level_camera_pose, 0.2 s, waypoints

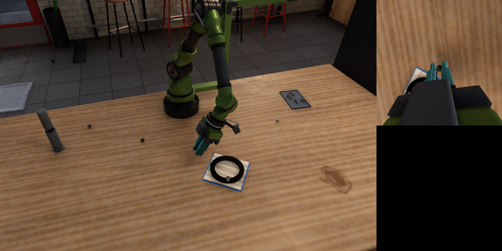R 21 712 696, -42 90 -10, -26 -1 97, 15. Camera 782, -1 65 76, 100 2 0
R505678424458590490474499597015

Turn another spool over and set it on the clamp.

R507677421473596494475498597009
